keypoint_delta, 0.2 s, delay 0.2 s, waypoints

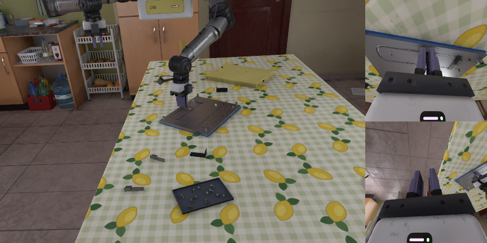R -400 292 1344, 0 100 0, 96 0 27, 18. L -33 537 1187, -1 100 0, 57 1 82, 7. Base. Camera 571, -3 47 88, 100 6 0

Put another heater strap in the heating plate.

R499501501501499499501499499 L500502500496500495504500505 B500500500
